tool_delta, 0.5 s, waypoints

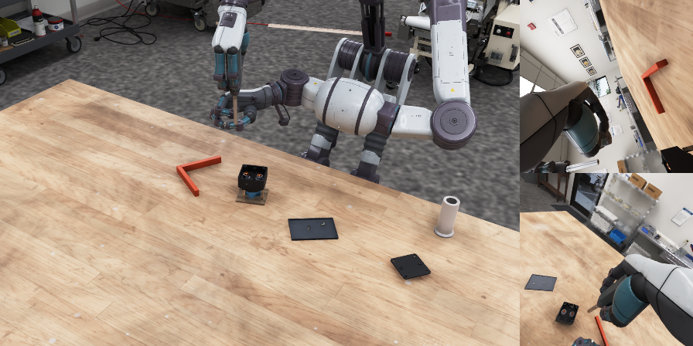R -46 616 1303, 5 100 1, -34 3 -94, 24, tips 15 33 153, 34 78 154, 8 77 154. L -71 776 1365, -33 14 -93, 94 13 -31, 0, tips 24 -51 132, 28 -66 134, 9 -55 83. Base. Camera 1699, 1 56 83, 100 -3 0

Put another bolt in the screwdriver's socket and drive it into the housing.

R480484499499500484485t505532489i497487496m499484493 L500500500t501498499i500502499m500500500 B500500500
